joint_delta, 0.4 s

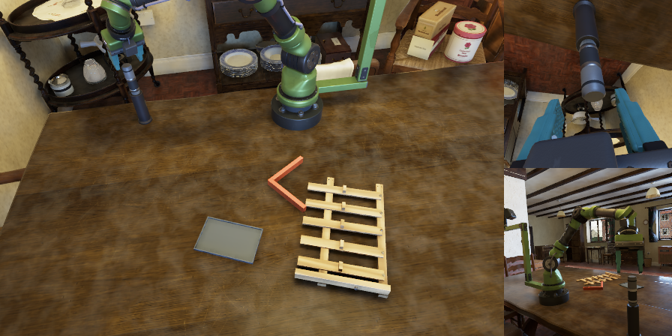R joints 49 32 -54 84 -18 71 -143, -54 -496 991, -43 -20 -88, 47 -88 -3, 60. Camera 884 -242 1508, -66 6 -74, 14 99 -4

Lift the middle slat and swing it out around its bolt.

R397506481531440656582534
